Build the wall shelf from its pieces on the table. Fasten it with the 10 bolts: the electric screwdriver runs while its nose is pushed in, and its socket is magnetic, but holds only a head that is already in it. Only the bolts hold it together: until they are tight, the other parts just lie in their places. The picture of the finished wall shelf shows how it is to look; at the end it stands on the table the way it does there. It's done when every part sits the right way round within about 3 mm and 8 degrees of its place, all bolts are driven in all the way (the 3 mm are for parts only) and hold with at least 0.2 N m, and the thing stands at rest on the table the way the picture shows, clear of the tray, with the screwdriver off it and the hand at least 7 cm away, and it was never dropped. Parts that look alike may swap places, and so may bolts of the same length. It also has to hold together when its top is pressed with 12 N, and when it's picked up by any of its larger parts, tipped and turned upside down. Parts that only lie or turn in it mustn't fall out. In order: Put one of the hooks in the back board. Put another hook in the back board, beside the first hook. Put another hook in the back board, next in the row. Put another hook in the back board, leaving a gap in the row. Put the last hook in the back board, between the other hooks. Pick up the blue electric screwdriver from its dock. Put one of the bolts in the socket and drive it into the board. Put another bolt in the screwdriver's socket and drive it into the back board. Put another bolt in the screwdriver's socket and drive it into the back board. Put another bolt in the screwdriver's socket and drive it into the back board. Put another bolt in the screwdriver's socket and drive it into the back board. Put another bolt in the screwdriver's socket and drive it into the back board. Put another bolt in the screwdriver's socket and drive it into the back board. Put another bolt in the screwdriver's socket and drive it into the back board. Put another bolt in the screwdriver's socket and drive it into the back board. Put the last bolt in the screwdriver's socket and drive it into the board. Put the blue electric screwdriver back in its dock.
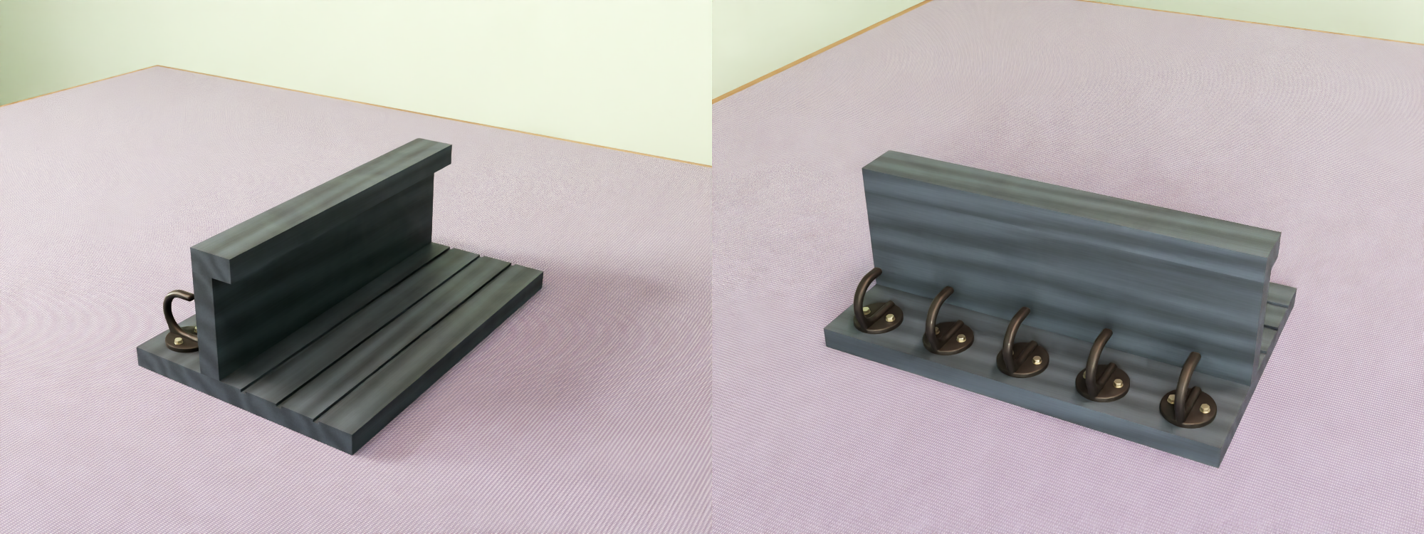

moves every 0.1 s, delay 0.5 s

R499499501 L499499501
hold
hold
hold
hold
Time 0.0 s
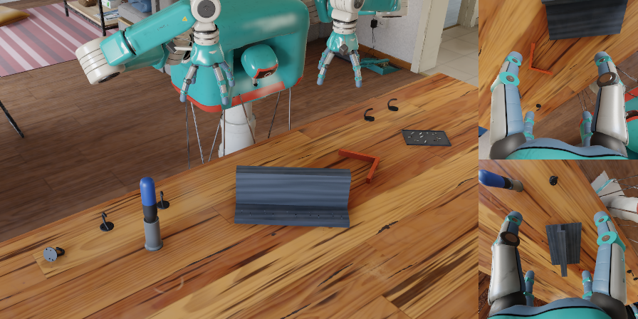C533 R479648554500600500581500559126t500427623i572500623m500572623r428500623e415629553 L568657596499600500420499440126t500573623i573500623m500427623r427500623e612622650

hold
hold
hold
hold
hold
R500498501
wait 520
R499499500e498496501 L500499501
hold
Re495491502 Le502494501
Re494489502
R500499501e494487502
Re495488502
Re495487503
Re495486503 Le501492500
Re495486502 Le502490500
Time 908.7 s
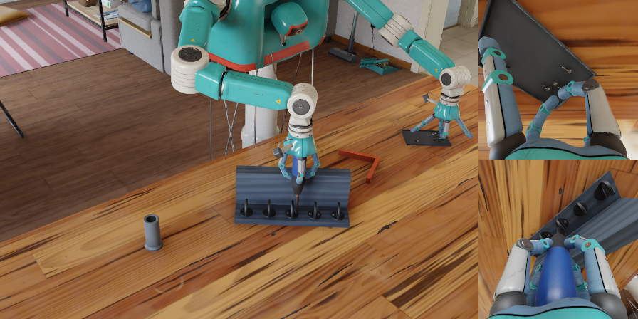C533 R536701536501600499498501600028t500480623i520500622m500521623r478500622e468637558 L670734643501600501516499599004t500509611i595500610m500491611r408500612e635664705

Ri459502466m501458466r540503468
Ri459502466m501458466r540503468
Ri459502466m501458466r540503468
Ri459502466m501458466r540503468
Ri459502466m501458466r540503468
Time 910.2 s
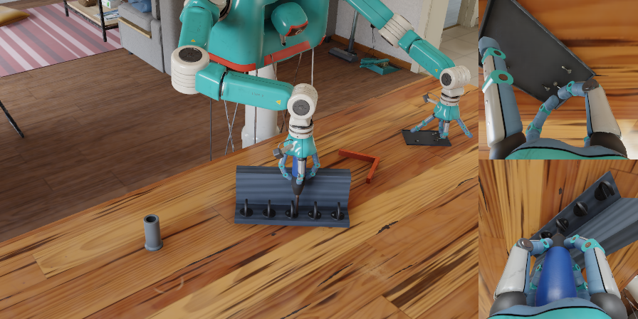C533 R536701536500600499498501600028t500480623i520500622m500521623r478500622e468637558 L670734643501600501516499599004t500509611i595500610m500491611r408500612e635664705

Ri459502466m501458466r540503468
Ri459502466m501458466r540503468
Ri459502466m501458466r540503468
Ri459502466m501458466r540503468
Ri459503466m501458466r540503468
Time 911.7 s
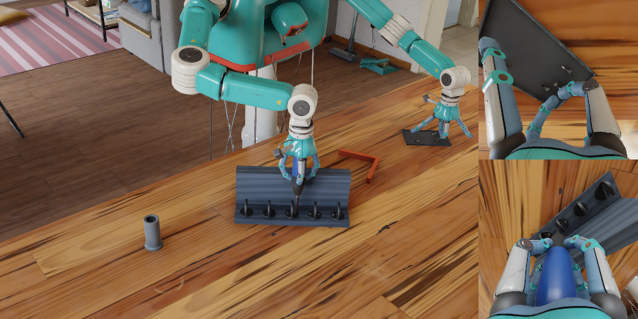C533 R536702536500600499498501600028t500480623i520500622m500521623r478500622e468637558 L670735643501600501515499599004t500509611i595500610m500491611r408500612e635664705

Ri459503466m501458466r540503468 L500502501
Ri459503466m501458466r540503468 L500501500
Ri459503466m501458466r540503468 L499500500
Ri459503466m501458466r540503468 L499500500
Ri459503466m501458466r540503468 L499501500
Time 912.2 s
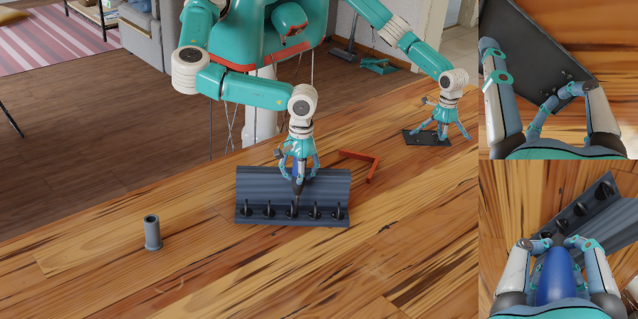C533 R536702536500600499498501600028t500480623i520500622m500521623r478500622e468637558 L669737644501600501514499599004t500509611i595500610m500491611r408500612e635665705

R500498500i459503466m501458466r540503468 L500499500
R500498500i459503466m501458466r540503468 Lt500500501m500499501
Ri459503466m501458466r540503468
Ri459503466m501458466r540503468
Ri459503466m501458466r540503468 Lt500501501
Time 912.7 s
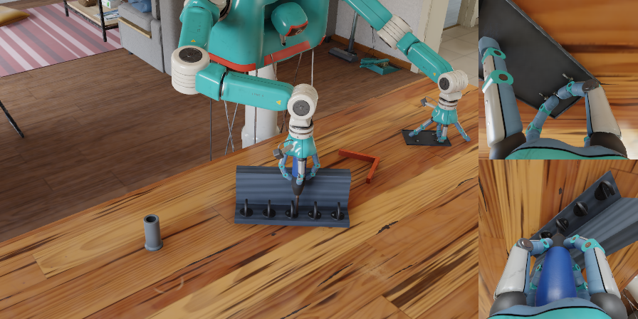C533 R536702536500600499498501600028t500480623i520500622m500521623r478500622e468637558 L669738644501600501514499599004t500509611i595500610m500491611r408500612e634665704

Ri459503466m501458466r540503468 Lm500499501
Ri459503466m501458466r540503468
Ri459503466m501458466r540503468
Ri459503466m501458466r540503468 Lm500498502
Ri459503466m501458466r540503468
Ri459503466m501458466r540503468 L499500501t500501502
Ri459503466m501458466r540503468 Li501500499m500499502
Ri459503466m501458466r540503468 L499501501t500496501m500504501
Ri459503466m501458466r540503468 Lt500495500m500505500
Ri459503466m501458466r540503468 Lt500495500m500505500
Ri459503466m501458466r540503468 Lt500499499m500503498r497500497
Ri459503466m501458466r540503468 Lt500498497i499500501m500505496r499500499
Rt500532478i459503466m501458466r540503468 Li497500503m500505495r501500501
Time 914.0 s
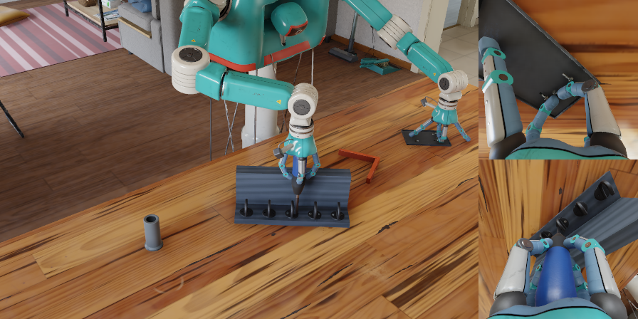C533 R536701536500600499498501600028t500480623i520500622m500521623r478500622e468637558 L669738644501600501514499599003t500508611i595500610m500491611r408500612e634665704

Ri459503466m501458466r540503468 L499500501i495500504m500504497r502500502
Ri459503466m501458466r540503468 L499497501i495500504r502500502
Ri459503466m501458466r540503468 L500494501i495500504m500505497r503500502
Ri459503466m501458466r540503468 L500492500t500497498i495500504r503500502
Ri459503466m501458466r540503468 L500490500i496500503r502500501
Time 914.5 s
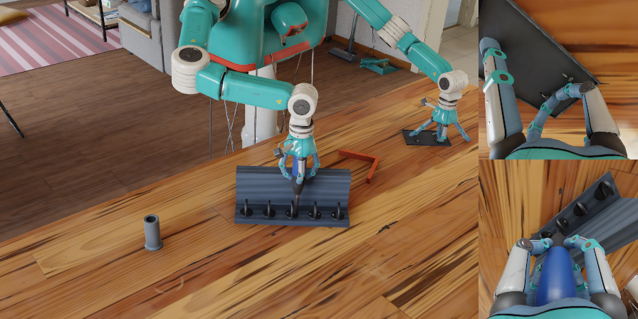C533 R536701536500600499498501600028t500480623i520500622m500521623r478500622e468637558 L669738644501600501514499599000t500505611i594500611m500494611r408500612e634665704

Ri459503466m501458466r540503468 L500489500
Ri459503466m501458466r540503468 L500491500i498500501r499500499
Ri459503466m501458466r540503468
Ri459503466m501458466r540503468
Ri459503466m501458466r540503468 Li497500502
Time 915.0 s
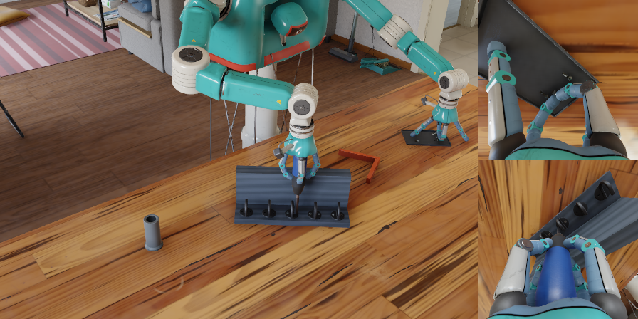C533 R536701536500600499498501600028t500480623i520500622m500521623r478500622e468637558 L669737644501600501514499599000t500506610i589500615m500494610r414500617e635665705

Ri459503466m501458466r540503468 Li496500502
Ri459503466m501458466r540503468
Ri459503466m501458466r540503468
Ri459503466m501458466r540503468 Li497500502
Ri459503466m501458466r540503468 Li497500502m500504497
Ri459503466m501458466r540503468 Lt500498499i498500501r495500497
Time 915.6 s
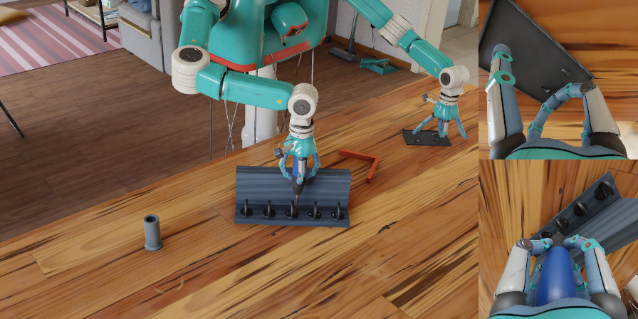C533 R536701536500600499498501600028t500480623i520500622m500521623r478500622e468637558 L669734644501600501514499599000t500505610i584500618m500494611r418500620e636664706

Ri459503466m501458466r540503468 Li501500499m500503498r494500496
Ri459503466m501458466r540503468 Li503500498r494500496
Ri459503466m501458466r540503468 Li504500498
Ri459503466m501458466r540503468 Li503500498r496500497
Ri459503466m501458466r540503468 Lt500499499i503500498
Ri459503466m501458466r540503468
Ri459503466m501458466r540503468 Li502500499r497500498
Ri459503466m501458466r540503468 Li502500499m500502498
Ri459503466m501458466r540503468
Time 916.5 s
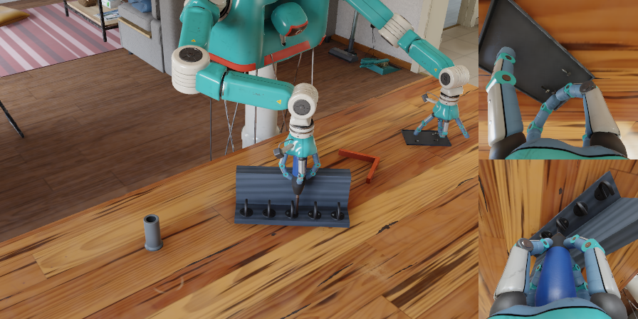C533 R536701536500600499498501600028t500480623i520500622m500521623r478500622e468637558 L669734644501600501514499599000t500505611i582500619m500494611r413500616e636664706

Ri459503466m501458466r540503468
Ri459503466m501458466r540503468
Ri459503466m501458466r540503468
Ri459503466m501458466r540503468
Ri459503466m501458466r540503468
Ri459503466m501458466r540503468
Ri459503466m501458466r540503468
Ri459503466m501458466r540503468
Ri459503466m501458466r540503468
Ri459503466m501458466r540503468
Ri459503466m501458466r540503468
Ri459503466m501458466r540503468
Ri459503466m501458466r540503468
Ri459503466m501458466r540503468
Ri459503466m501458466r540503468
Ri459503466m501458466r540503468
Ri459503466m501458466r540503468
Ri459503466m501458466r540503468
Ri459503466m501458466r540503468
Ri459503466m501458466r540503468
Ri459503466m501458466r540503468
Ri459503466m501458466r540503468
Ri459503466m501458466r540503468
Ri459503466m501458466r540503468
Ri459503466m501458466r540503468
Ri459503466m501458466r540503468
Ri459503466m501458466r540503468
Ri459503466m501458466r540503468
Ri459503466m501458466r540503468
Ri459503466m501458466r540503468
Ri459503466m501458466r540503468
Ri459503466m501458466r540503468
Ri459503466m501458466r540503468
Ri459503466m501458466r540503468
Ri459503466m501458466r540503468
Ri459503466m501458466r540503467 Lm500502499
Ri459503466m501458466r540503467
Ri459503466m501458466r540503468
Ri459503466m501458466r540503468
Ri459503466m501458466r540503468
Ri459503466m501458466r540503467
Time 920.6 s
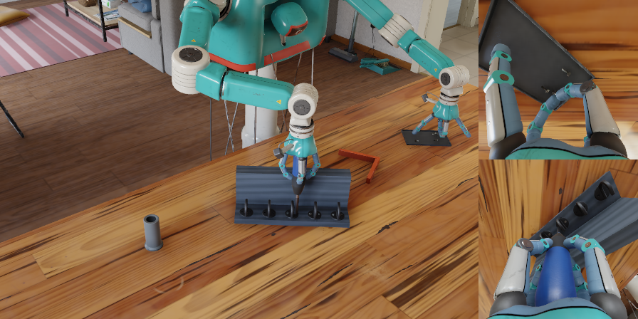C533 R536701536500600499498501600028t500480623i520500622m500521623r478500622e468637558 L669734644501600501514499599000t500506610i586500617m500494610r410500614e636664706

Ri459503466m501458466r540503467
Ri459503466m501458466r540503467
Ri459503466m501458466r540503467
Ri459503466m501458466r540503467
Ri459503466m501458466r540503467
Ri459503466m501458466r540503467
Ri459503466m501458466r540503467
Ri459503466m501458466r540503467
Ri459503466m501458466r540503467
Ri459503466m501458466r540503467
Ri459503466m501458466r540503467
Ri459503466m501458466r540503467
Ri459503466m501458466r540503467
Ri459503466m501458466r540503467
Ri459503466m501458466r540503467
Ri459503466m501458466r540503467
Ri459503466m501458466r540503467
Ri459503466m501458466r540503467
Ri459503466m501458466r540503467
Ri459503466m501458466r540503467
Ri459503466m501458466r540503467
Ri459503466m501458466r540503467
Ri459503466m501458466r540503467
Ri459503466m501458466r540503467
Ri459503466m501458466r540503467
Ri459503466m501458466r540503467
Ri459503466m501458466r540503467
Ri459503466m501458466r540503467
Ri459503466m501458466r540503467
Ri459503466m501458466r540503467
Ri459503466m501458466r540503467
Ri459503466m501458466r540503467
Ri459503466m501458466r540503467
Ri459503466m501458466r540503467
Ri459503466m501458466r540503467
Ri459503466m501458466r540503467
Ri459503466m501458465r540503467
Ri459503466m501458465r540503467
Ri459503466m501458466r540503467
Ri459503466m501458466r540503467
Ri459503466m501458466r540503467
Ri459503466m501458466r540503467
Ri459503466m501458466r540503467
Ri459503466m501458466r540503467
Ri459503466m501458466r540503467
Ri459503466m501458466r540503467
Ri459503466m501458466r540503467
Ri459503466m501458466r540503467
Ri459503466m501458466r540503467
Rt500532477i459503466m501458466r540503467
Ri459503466m501458466r540503467
Ri459503466m501458466r540503467
Ri459503466m501458465r540503467
Ri459503466m501458465r540503467
Ri459503466m501458466r540503467
Ri459503466m501458466r540503467
Ri459503466m501458466r540503467
Ri459503466m501458466r540503467
Ri459503466m501458466r540503467
Ri459503466m501458466r540503467 Lm500503498
Ri459503466m501458466r540503467
Ri459503466m501458466r540503467
Ri459503466m501458466r540503467
R499499501i459503466m501458466r540503467 L499495500
R499495501i459503466m501458466r540503467 L499487501
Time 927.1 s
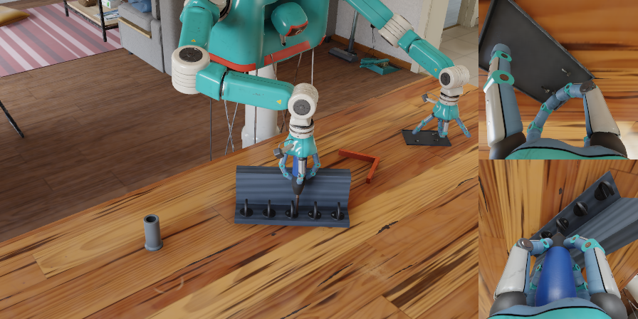C533 R536701536500600499498501600028t500480623i520500622m500521623r478500622e468637558 L669734644501600501514499599000t500506610i586500617m500494611r410500614e636664706

R500491500i459503466m501458465r540503467 L496480500499504500500
R500487500i459503466m501458465r540503467 L487480495497517501500
R500483500i459503466m501458466r540503467 L479483491495530502500
R500482499i459503466m501458465r540503467 L473487489493538502500
R501479498i459503466m501458465r540503467 L471490488492542500500
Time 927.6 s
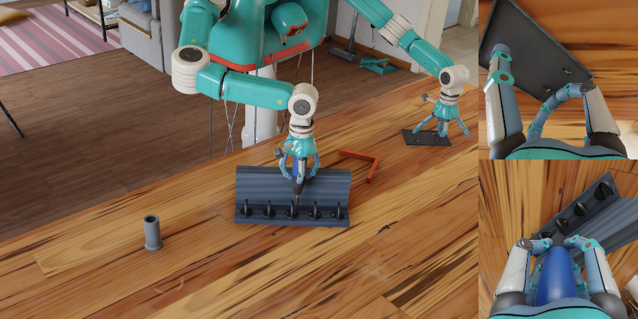C533 R536701536500600499498501600028t500480623i520500622m500521623r478500622e468637558 L669733644501600501514499599000t500506610i586500617m500494611r410500614e636664706

R501476499i459503466m501458465r540503467 L469492487491544499500
R501472501i459503466m501458465r540503467 L469492487490544499500
R500470501i459503466m501458465r540503467 L470493487489543498500
R500469501i459503466m501458465r540503467 L470493487489543496500
R500470502i459503466m501458465r540503467 L471493487489543494500
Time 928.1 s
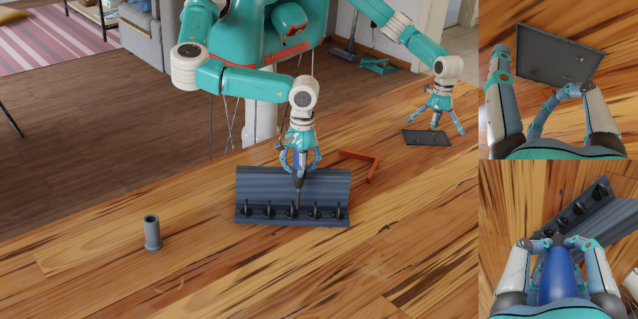C533 R537695536500600499498501600028t500480623i520500622m500521623r479500622e468635558 L660725640498600493558507581000t500506610i586500617m500494611r410500614e638663711

R500470502501500499500i459503466m501458465r540503467 L471492487488543493500
R500473504504500498500i459503466m501458465r540503467 L470490488487542493500
R502476506506500497500i459503466m501458466r540503467 L470490488487541492500
R504483509508501496500i459503466m501458466r540503467 L469490488486541490500
R505489511511501494500i459503466m501458465r540503467 L469490488485541489500
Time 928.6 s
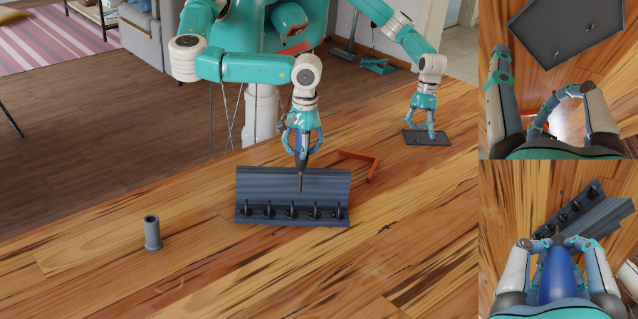C533 R537680536500600499498501600028t500480623i520500622m500521623r479500622e468629557 L643722631491597478599512509000t500506610i586500617m500494611r410500614e639664714

R506494515514501493500i459503466m501458465r540503467 L471491489485541488500
R506496515514501494500i459503466m501458465r540503467 L476493491487535489500
R503497509508501496500i459503466m501458465r540503467 L486495495492519494500
Ri459503466m501458465r540503467 L496497499497506498500
Ri459503466m501458465r540503467
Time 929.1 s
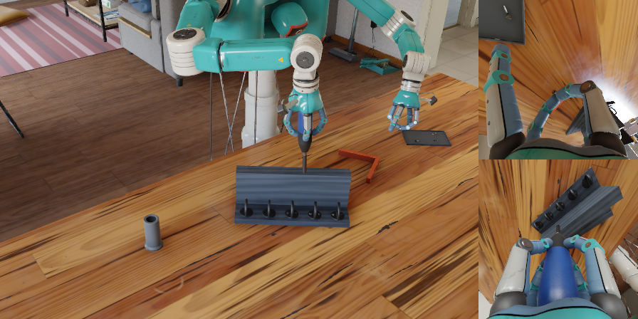C533 R539669539506599510499490600028t500480623i520500622m500521623r479500622e467624556 L626717624483592465575489435000t500506610i586500617m500494611r410500614e639663714

R500497500i459503466m501458466r540503468
Ri459503466m501458466r540503468
Ri459503466m501458465r540503467
R499497501i459503466m501458465r540503467
Ri459503465m501458465r540503467
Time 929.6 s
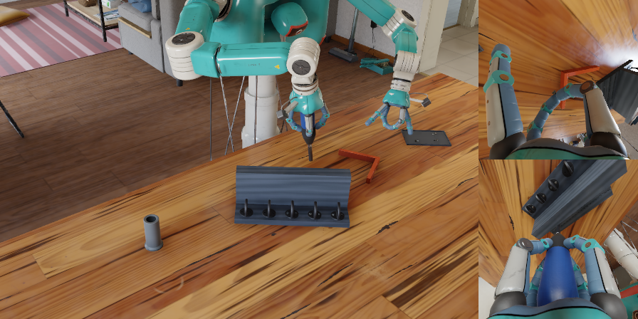C533 R541669544514596525499475597028t500480623i520500622m500521623r479500622e467627557 L618715620479589459540469414000t500506610i586500617m500494611r410500614e639662713

Ri459503466m501458466r540503468
R500497502501500499500i459503466m501458466r540503468 L497497500499502499500
R503499509508500496500i459503466m501458465r540503467 L487495496493516494500
R507502516515501493500i459503466m501458465r540503467 L475493490487531488500
R509503520518501492500i459503465m501458465r540503467 L469492488483537484500
R509503521518501492500i459503466m501458466r540503468 L468493488482537483500
R507503520517501492500i459503466m501458466r540503468e499514503 L469492488482537482500
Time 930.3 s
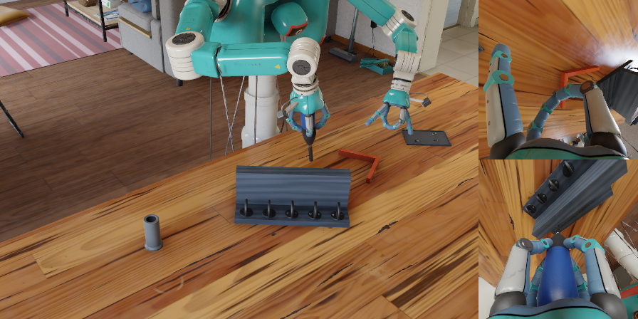C533 R541669543514596525499475597028t500480623i520500622m500521623r479500622e467627557 L618715620479589459541470414000t500506610i586500617m500494611r410500614e639662713

R506504518516501492500i459503466m501458465r540503467 L469491488482536481500
R506504517515501493500i459503466m501458465r540503467 L469492488481535480500
R507503517513501494500i459503466m501458465r540503467 L469492489480534479500
R507503516510500496500i459503466m501458465r540503467 L470491489480533478500
R505503516507500497500i459503466m501458465r540503467 L471492488480533477500
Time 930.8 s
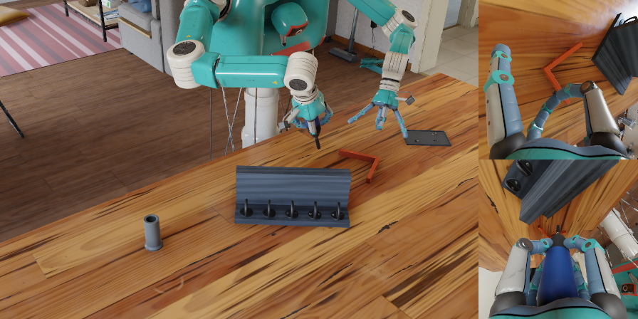C533 R545671552525584548496452587028t500480623i520500622m500521623r479500622e467634558 L605713615474583451485446417000t500506610i586500617m500494611r410500614e639661710

R505503515504500498500i459503466m501458465r540503467 L471493487479532476500
R505503514502500499500i459503466m501458465r540503468 L472493487479530476500
R506502512i459503466m501458465r540503468 L473492488480528477500
R505502510i459503466m501458465r540503468 L475491490482524479500
R504502509i459503466m501458465r540503468 L479493493486518483500
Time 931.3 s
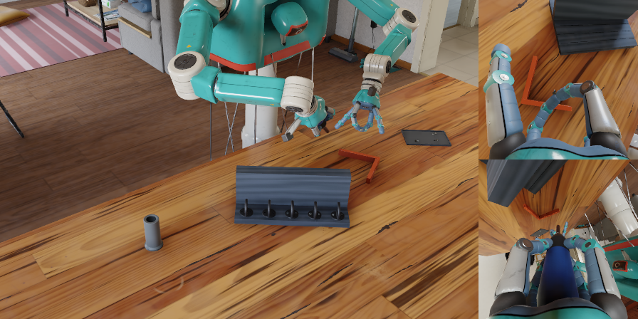C533 R550674561534566567490431572028t500480623i520500622m500521623r479500622e468642560 L588709608469574441422445471000t500506610i586500617m500494611r410500614e638659703

R502501509i459503466m501458465r540503468 L485495496490513488500
R501500507i459503466m501458465r540503468 L493497498494507494500
R501499504i459503466m501458465r540503468 L498498500
R501499503i459503466m501458465r540503468
R501499503i459503466m501458465r540503468
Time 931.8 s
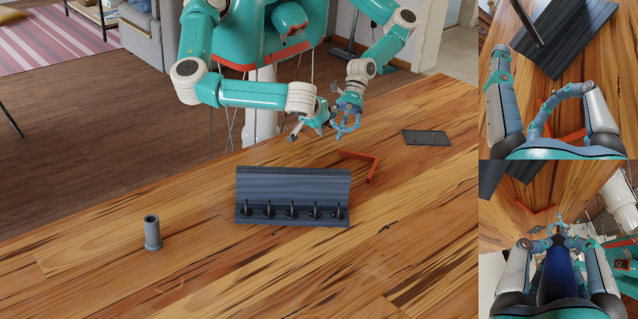C533 R553677568536562570489429569028t500480623i520500622m500521623r479500622e468646561 L573706601465565433407486535000t500506610i586500617m500494610r410500614e635655693

R500500503i459503466m501458465r540503468
R500500504i459503466m501458465r540503468
Ri459503466m501458465r540503468 L499498500500500499500
Ri459503466m501458465r540503468
Ri459503466m501458465r540503468
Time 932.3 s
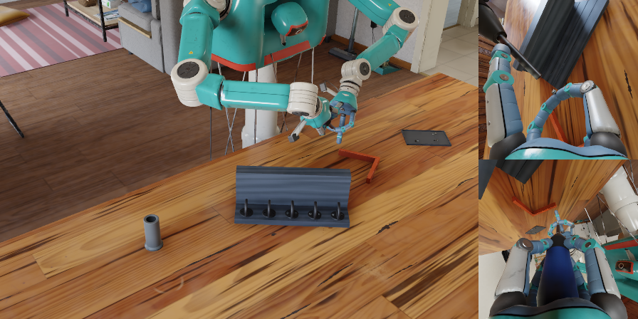C533 R554678571536562570489429569028t500480623i520500622m500521623r479500622e468647562 L569705599463562431412500547000t500506610i586500617m500494610r410500614e634654691

Ri459503466m501458465r540503468 L500498501
Ri459503466m501458465r540503468
Ri459503466m501458465r540503468
Ri459503466m501458465r540503468
Ri459503466m501458465r540503468
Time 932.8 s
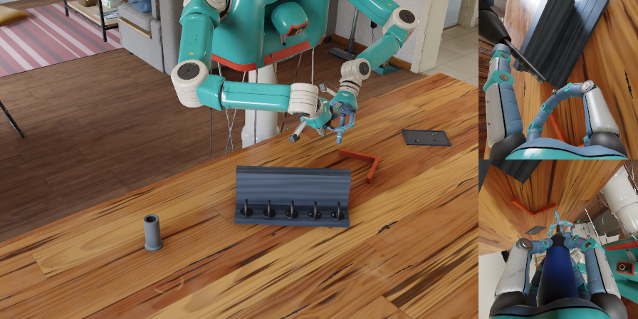C533 R555679572536562570489429569028t500480623i520500622m500521623r479500622e469648562 L569705599464562431412501547000t500506610i586500617m500494610r410500614e634654690

Ri459503466m501458465r540503468
Ri459503466m501458465r540503468
Ri459503466m501458465r540503468 Lm500502499
Ri459503466m501458465r540503468
Ri459503466m501458465r540503468
Ri459503466m501458465r540503468
Ri459503466m501458465r540503468
Ri459503466m501458465r540503468
Ri459503466m501458465r540503468
Ri459503466m501458465r540503468
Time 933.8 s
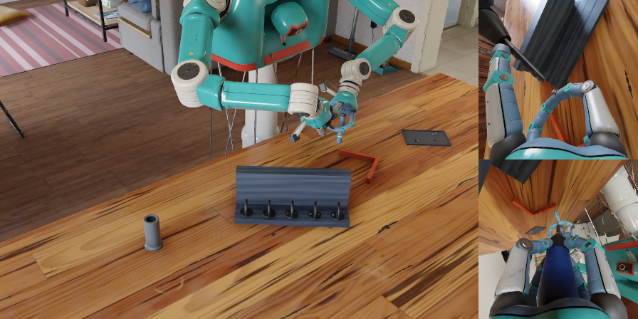C533 R555679572536562570489429569028t500480623i520500622m500521623r479500622e469648562 L569705599464562431412501547000t500506611i586500617m500495611r410500614e634654690

Ri459503466m501458465r540503468
Ri459503466m501458465r540503468
Ri459503466m501458465r540503468
Ri459503466m501458465r540503468
Ri459503466m501458465r540503468
Ri459503466m501458465r540503468
Ri459503466m501458465r540503468
Ri459503466m501458465r540503468
Ri459503466m501458465r540503468
Ri459503466m501458465r540503468
Ri459503466m501458465r540503468
Ri459503466m501458465r540503468
Ri459503466m501458465r540503468
Ri459503466m501458465r540503468
Ri459503466m501458465r540503468
Ri459503466m501458465r540503468
Ri459503466m501458465r540503468
Ri459503466m501458465r540503468
Ri459503466m501458465r540503468
Ri459503466m501458465r540503468
Ri459503466m501458465r540503468
Ri459503466m501458465r540503468
Ri459503466m501458465r540503468
R500498501i459503466m501458465r540503468
R501499502i459503466m501458465r540503468
R502501503501500499500i459503466m501458465r540503468e501500499
R502502504i459503466m501458465r540503468
R501501504i459503466m501458465r540503468
R501500505i459503466m501458465r540503468
R501500504i459503466m501458465r540503468
R501500503i459503466m501458465r540503468
R500500503i459503466m501458465r540503468
R500499503i459503466m501458465r540503468
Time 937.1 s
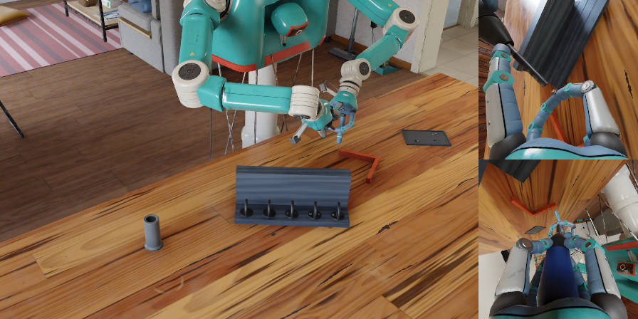C533 R556681573536561570488428569028t500480623i520500622m500521623r479500622e469648562 L569705599464562431412501547000t500506611i586500617m500495611r410500614e634655690

R500499503i459503466m501458465r540503468
R500500503i459503466m501458465r540503468
R500500503500501502500i459503466m501458465r540503468
R500499503503506507500i459503466m501458465r540503468
R500498502506510511500i459503466m501458465r540503468 Lt500498499
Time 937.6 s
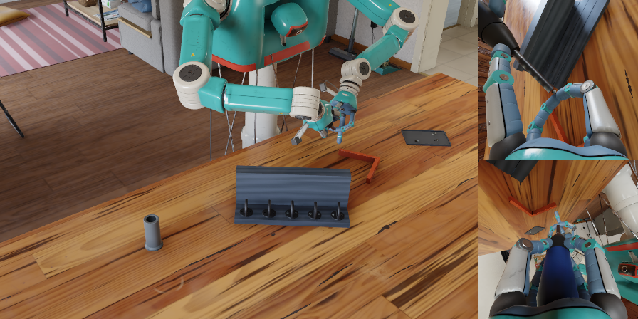C533 R556682575536561570488428568028t500480623i520500622m500521623r479500622e469650562 L570705599464562431412501547000t500506611i586500617m500495611r410500614e634655690

R499497501507511513500i459503466m501458465r540503468 L499497501
R500497500507512513500i459503466m501458465r540503468
R500497501506512513500i459503466m501458465r540503468 Lm500503498
R499497501506512513500i459503466m501458465r540503468
R499497501507512513500i459503466m501457465r540503468
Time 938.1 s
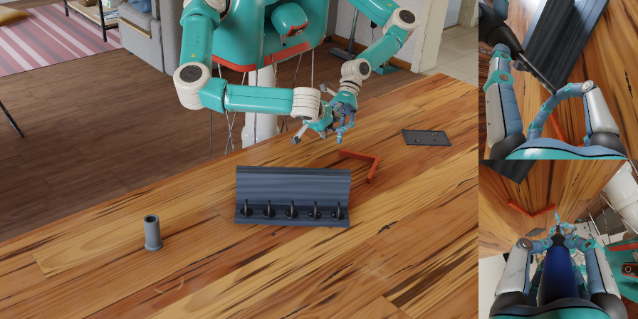C533 R557683576536562570494426567028t500480623i520500622m500521623r479500622e469650562 L570705599464563431412501547000t500506611i586500617m500494611r410500614e634655690

R499498501507512513500i459503466m501457465r540503468
R499497501507511513500i459503466m501458465r540503468
R499497501507511513500i459503466m501457465r540503468e500493498
R499497501507512513500i459503466m501457464r540503467
R499497501507512513500i459503465m501457464r540503467
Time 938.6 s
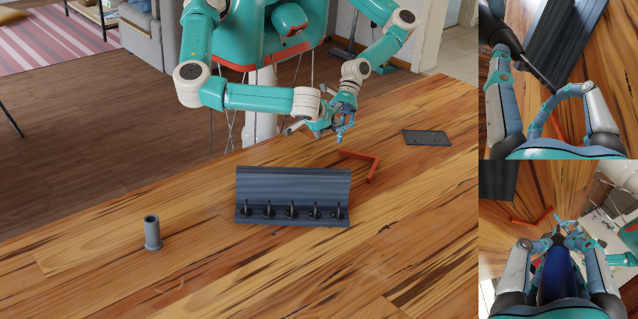C533 R557683576536562570528421555028t500480623i520500622m500521623r478500622e469648562 L570705599464562431412501547000t500506611i586500617m500494611r410500614e634655690

R499497501507512513500i459503466m501457465r540503468
R499497500507512514500i459503466m501458465r540503468
R500496500507511514500i459503465m501457464r540503467
R500496500506511513500i459503466m501457464r540503468
R500497501506512513500t500532478i459503466m501457464r540503467
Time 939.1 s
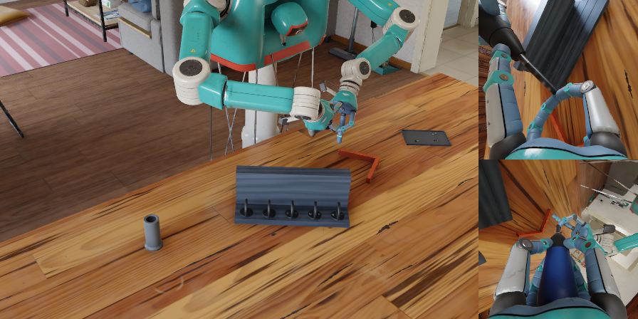C533 R557683576536561570558426535028t500480623i520500622m500521623r478500622e469646561 L570705599464562431412501547000t500505611i586500617m500494611r410500614e634654691

R500498502506511512500i459503466m501457465r540503468
R500498502504506506500i459503466m501457465r540503468
Ri459503465m501457464r540503467 L499499500
R499498501500500500500i459503466m501457464r540503468 L499498500
Ri459503466m501457464r540503468
